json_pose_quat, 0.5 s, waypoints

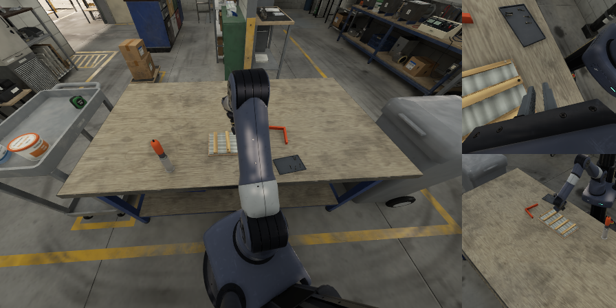R 441 -173 86, -60 -16 -78, -75 46 48, 17. Base. Camera 9 122 688, 55 -25 -80, -42 -91 0
{"arm": {"position": [0.441, -0.173, 0.086], "rotation": [0.313, 0.511, -0.795, -0.099], "gripper": 0.017}, "base": [0.000, 0.000, 0.000]}

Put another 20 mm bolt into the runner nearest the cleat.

{"arm": {"position": [0.405, -0.224, 0.083], "rotation": [0.261, 0.681, -0.638, -0.246], "gripper": 0.012}}
